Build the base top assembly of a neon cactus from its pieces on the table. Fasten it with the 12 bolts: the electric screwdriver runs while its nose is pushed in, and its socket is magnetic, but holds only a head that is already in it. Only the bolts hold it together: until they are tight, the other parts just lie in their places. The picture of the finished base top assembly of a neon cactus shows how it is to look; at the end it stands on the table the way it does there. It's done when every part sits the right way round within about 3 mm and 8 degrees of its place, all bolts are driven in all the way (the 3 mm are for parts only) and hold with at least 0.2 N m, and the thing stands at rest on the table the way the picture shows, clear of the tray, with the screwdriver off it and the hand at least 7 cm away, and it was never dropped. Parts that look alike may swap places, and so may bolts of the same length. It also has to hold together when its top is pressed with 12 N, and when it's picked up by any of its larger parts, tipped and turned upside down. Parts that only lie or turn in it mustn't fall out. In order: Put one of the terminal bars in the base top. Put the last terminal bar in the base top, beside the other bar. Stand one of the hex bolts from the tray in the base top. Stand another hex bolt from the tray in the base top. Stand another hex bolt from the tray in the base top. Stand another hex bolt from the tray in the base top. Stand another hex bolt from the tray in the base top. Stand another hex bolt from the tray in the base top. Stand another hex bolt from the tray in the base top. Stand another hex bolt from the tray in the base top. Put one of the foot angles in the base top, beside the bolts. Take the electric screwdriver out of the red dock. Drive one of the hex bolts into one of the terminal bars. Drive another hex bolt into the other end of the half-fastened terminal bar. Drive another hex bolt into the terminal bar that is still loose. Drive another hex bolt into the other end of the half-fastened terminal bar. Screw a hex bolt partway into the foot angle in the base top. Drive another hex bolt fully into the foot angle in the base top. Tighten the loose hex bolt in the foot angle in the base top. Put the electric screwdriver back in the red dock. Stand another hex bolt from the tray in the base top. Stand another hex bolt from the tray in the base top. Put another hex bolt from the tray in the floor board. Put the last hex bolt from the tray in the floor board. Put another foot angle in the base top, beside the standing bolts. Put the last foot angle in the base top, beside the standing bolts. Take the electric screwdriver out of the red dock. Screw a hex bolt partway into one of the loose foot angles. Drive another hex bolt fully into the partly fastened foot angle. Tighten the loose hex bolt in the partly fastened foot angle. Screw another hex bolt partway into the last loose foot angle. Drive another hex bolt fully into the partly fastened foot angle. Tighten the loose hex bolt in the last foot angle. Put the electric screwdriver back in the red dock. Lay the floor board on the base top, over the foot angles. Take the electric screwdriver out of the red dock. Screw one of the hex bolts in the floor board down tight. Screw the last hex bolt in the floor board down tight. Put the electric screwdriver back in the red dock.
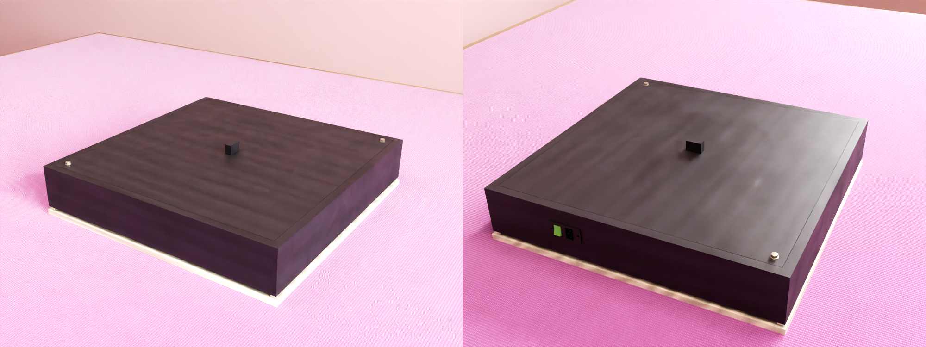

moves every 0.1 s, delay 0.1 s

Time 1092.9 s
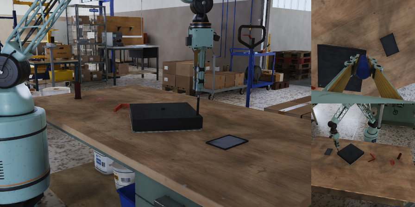C512 R546553582501600501512501401031e445407576

hold
hold
R500503500
hold
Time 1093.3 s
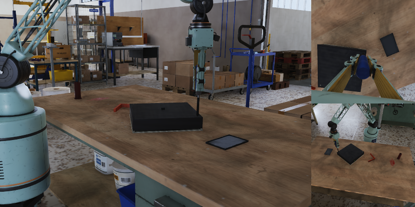C512 R546553582501600501512501401031e445407576

R500503500
R500503500
R500504500
hold
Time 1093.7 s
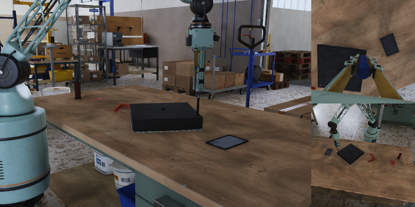C512 R546554582501600501512501401031e445408576

hold
hold
hold
hold
